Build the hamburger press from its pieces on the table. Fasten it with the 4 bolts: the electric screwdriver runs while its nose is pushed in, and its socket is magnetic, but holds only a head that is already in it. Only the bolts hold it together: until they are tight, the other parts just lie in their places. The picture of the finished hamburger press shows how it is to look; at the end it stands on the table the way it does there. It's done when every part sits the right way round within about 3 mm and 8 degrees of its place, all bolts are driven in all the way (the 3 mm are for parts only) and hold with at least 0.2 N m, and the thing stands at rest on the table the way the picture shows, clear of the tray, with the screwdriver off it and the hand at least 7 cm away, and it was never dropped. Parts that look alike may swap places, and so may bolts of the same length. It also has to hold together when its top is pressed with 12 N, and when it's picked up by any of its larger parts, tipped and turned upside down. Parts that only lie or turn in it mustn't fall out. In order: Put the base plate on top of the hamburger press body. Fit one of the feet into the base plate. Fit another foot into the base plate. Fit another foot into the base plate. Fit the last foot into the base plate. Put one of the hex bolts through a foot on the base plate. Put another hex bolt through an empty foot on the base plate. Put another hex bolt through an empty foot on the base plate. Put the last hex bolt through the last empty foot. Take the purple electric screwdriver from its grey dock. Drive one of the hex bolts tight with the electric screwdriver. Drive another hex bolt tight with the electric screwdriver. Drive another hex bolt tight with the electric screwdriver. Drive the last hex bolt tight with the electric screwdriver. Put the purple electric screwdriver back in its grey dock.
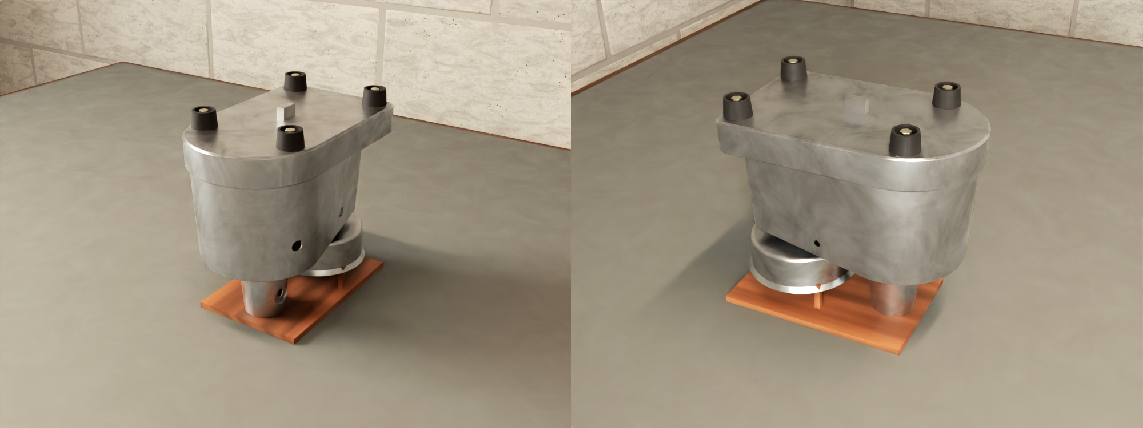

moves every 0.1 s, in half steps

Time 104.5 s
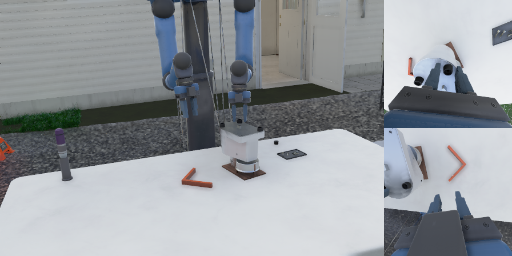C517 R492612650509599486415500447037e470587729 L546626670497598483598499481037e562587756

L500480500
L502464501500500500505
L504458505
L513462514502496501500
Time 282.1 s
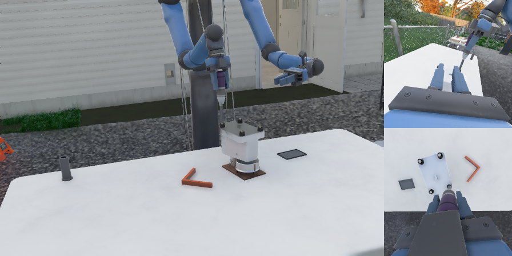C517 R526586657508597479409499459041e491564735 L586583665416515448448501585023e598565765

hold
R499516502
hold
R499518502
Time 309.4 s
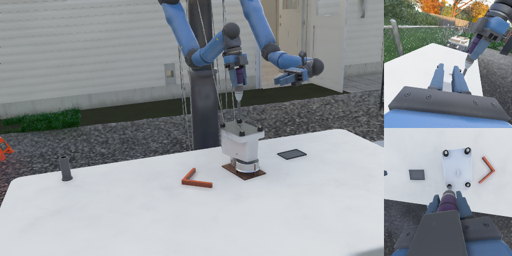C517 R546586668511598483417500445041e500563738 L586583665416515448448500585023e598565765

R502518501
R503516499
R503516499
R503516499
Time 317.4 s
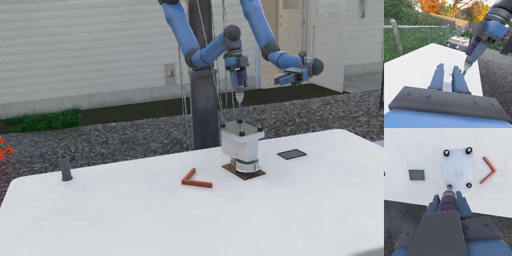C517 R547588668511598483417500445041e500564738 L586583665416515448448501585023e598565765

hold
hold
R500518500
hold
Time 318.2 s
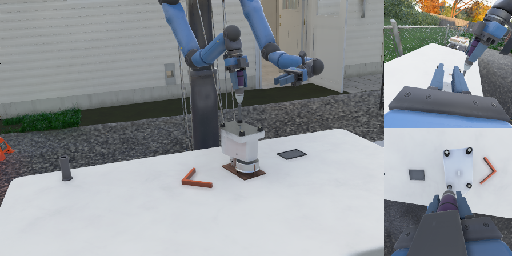C517 R547588668512598483417500444041e499564739 L586583665416515448448501585023e598565765

R502518501
hold
hold
hold
hold
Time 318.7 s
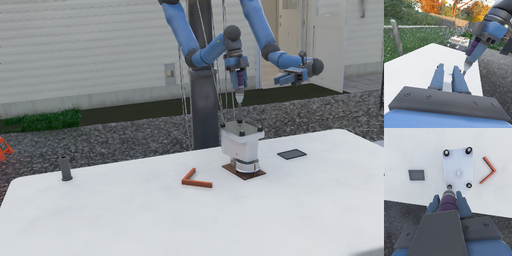C517 R547588668511598482417499445041e500564739 L586583665416515448448501585023e598565765

hold
hold
hold
hold
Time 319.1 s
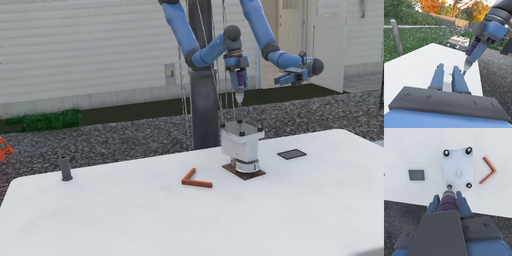C517 R547588668511598483417500445041e500564739 L586583665416515448448501585023e598565765

hold
hold
R500516500
R500504500
R502488501
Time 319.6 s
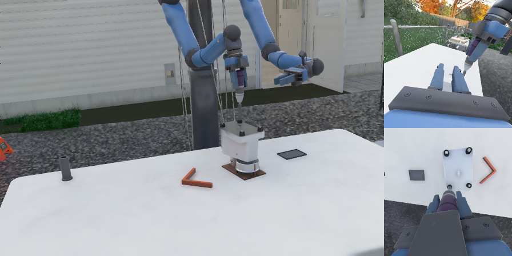C517 R547588668511598483417500445041e499564739 L586583665416515448448500585023e598565765

R502472501
R502462501
R509458489
R517464471
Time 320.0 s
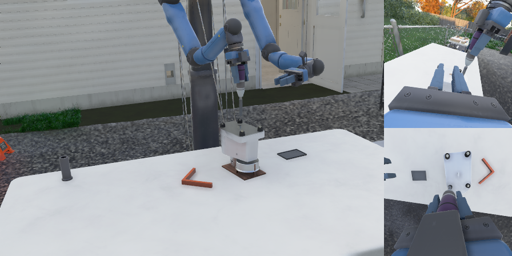C517 R549581666511598484417500444041e501561736 L586583665416515448448500585023e598565765

R528474447498502499500
R539482425
R544490417
R544496417499500497500
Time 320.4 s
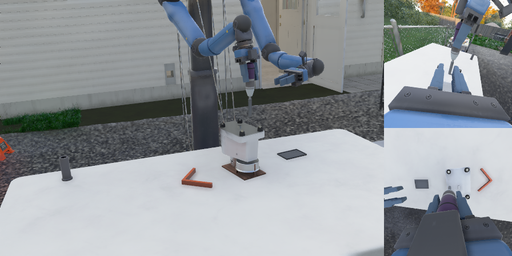C517 R556578652511598483416500445041e508549724 L586583665416515448448500585023e598565765

R538502427
R531504439498502499500
R522502458
R515500474
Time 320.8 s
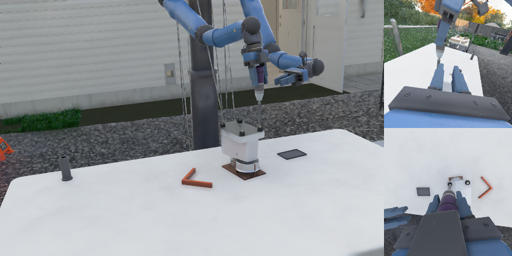C517 R564580637512598483416501446041e513533715 L586583664416515448448500585023e598565765

R507500488498500499500
R502498497
hold
hold
hold
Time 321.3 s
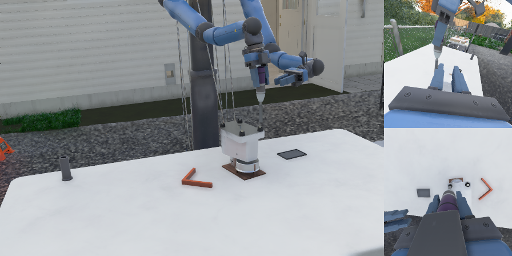C517 R565580636512598483416501446041e514531713 L586583665416515448448500585023e598565765

hold
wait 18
R498500503
R495508504
R494514506
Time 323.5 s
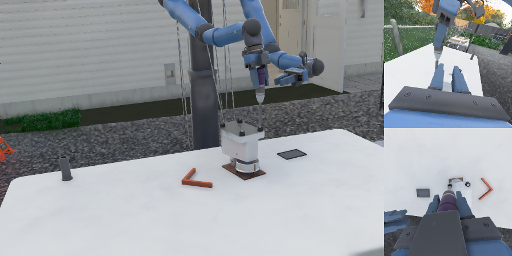C517 R564582636512598483416501446041e514532714 L586583665416515448448500585023e598565765

R495518504
R499522502
R500522500
R498520503500500500500
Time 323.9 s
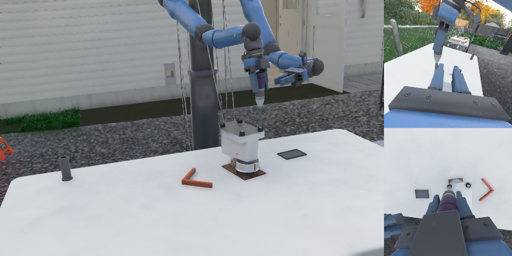C517 R564585636512598482416501446041e513533714 L586583665416515448448500585023e598565765

R500518504
hold
R500516504
R500518504
R500520504
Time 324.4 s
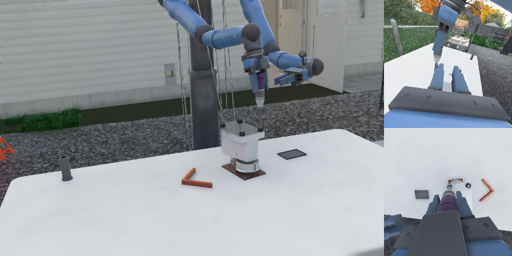C517 R564586636513597480416500446041e513533715 L586583665416515448448500585023e598565765

hold
hold
hold
R499522502
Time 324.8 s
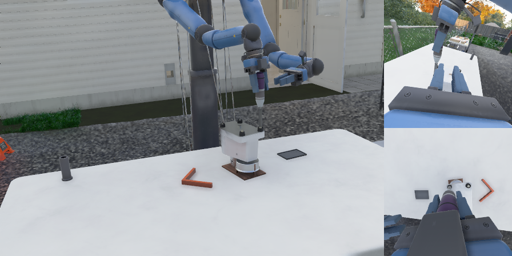C517 R564586636513597480416500446041e513533715 L586583665416515448448501585023e598565765

hold
hold
R501522503
hold
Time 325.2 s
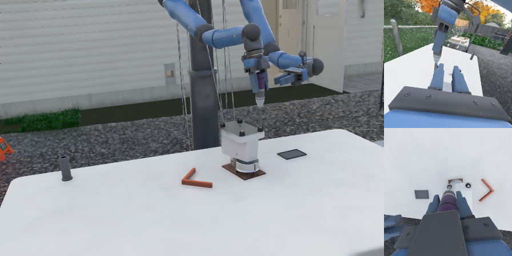C517 R564586636512597481416500446041e513533714 L586583665416515448448501585023e598565765

hold
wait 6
R500512504
R498500503
R501486503
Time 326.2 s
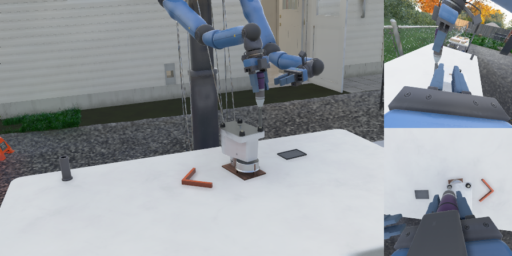C517 R564585636512597481416500446041e513533715 L586583665416515448448500585023e598565765

R501478503
R502474501
R503478499
R502488501
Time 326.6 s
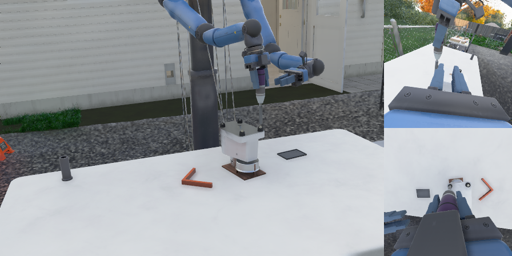C517 R565582636513598483416501446041e514531714 L586583664416515448448500585023e598565765

hold
hold
hold
R500496500
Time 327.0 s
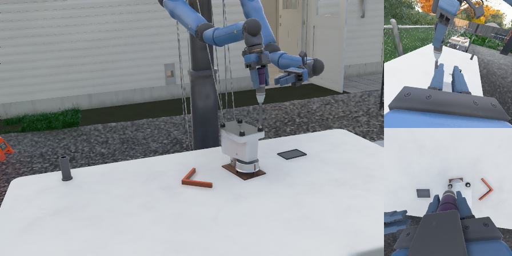C517 R565581636513598482416501446041e514531714 L586583665416515448448500585023e598565765

hold
hold
hold
hold
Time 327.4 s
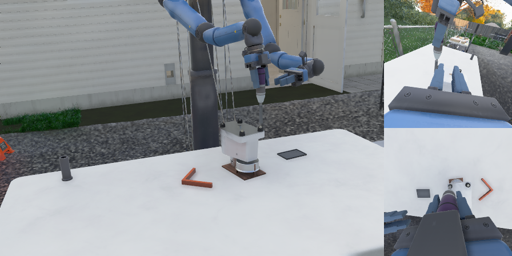C517 R565581636513598482416501446041e514531714 L586583665416515448448500585023e598565765

hold
hold
hold
hold
hold
hold
hold
hold
hold
hold
R499496502
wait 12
R498502503
R496510502
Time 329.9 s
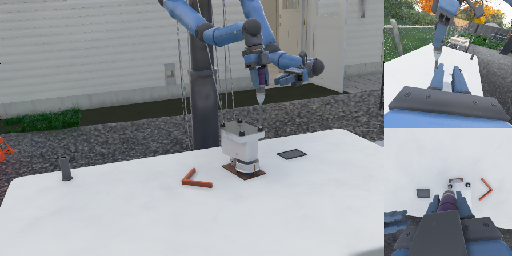C517 R565582636513598482416501446041e514531714 L586583665416515448448500585023e598565765

R496516502
R498516503
R499518502
R499518502
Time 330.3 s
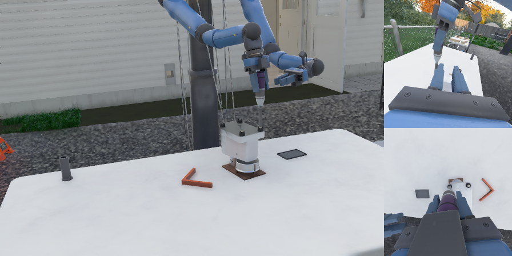C517 R564585636513598482416501446041e514532714 L586583665416515448448500585023e598565765

R498518503
hold
R500512500
R501514498
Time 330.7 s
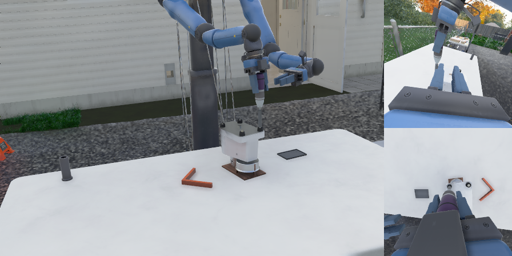C517 R564587636512598482416501446041e514532714 L586583665416515448448500585023e598565765

R503516499
hold
R500516500
hold
